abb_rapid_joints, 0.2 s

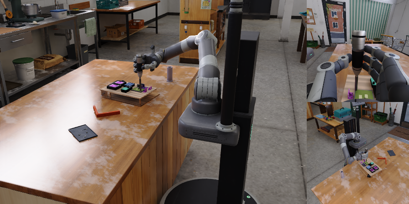R joints 80 62 50 77 -11 128 -73, 517 -243 218, 17 99 0, 99 -17 0, 28, tips 0 -27 176, 30 24 178, 0 24 177, -30 24 178. Torso joints 588. Base. Camera -206 1396 751, 34 -86 -39, -93 -36 -2
MoveAbsJ [80.2,62.0,49.9,77.2,-11.5,128.1,-73.4], vmax, fine, tool0;
g_MoveTo 27.7;
Set_thumb [0.0,-27.0,175.9];
Set_index [30.3,23.8,178.1];
Set_middle [0.0,24.0,177.2];
Set_ring [-30.3,24.1,177.7];
Set_torso [588.4];
Set_base [0.0,0.0,0.0];

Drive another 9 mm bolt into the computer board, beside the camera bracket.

MoveAbsJ [80.2,61.9,49.9,77.2,-11.5,128.1,-73.3], vmax, fine, tool0;
g_MoveTo 12.7;
Set_thumb [0.0,-0.1,165.0];
Set_index [30.3,9.7,173.9];
Set_middle [0.0,9.2,172.2];
Set_ring [-30.3,9.6,173.0];
